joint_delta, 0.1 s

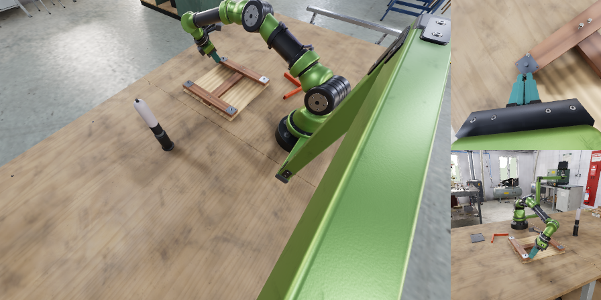R joints 13 67 21 46 161 -101 160, 550 -163 45, -18 -51 -84, -89 45 -8, 6. Camera 19 449 527, 29 -37 -88, -79 -61 0

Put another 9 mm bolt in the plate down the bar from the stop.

R500501500500499501500515
